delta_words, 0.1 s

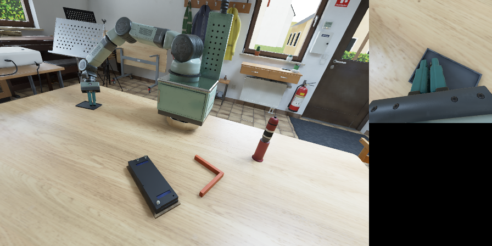R -478 437 896, 28 77 -58, -90 0 -43, 8. Camera 458, 6 49 87, 99 -12 0

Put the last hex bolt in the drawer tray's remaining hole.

R down 1 tipaway 0 open 15
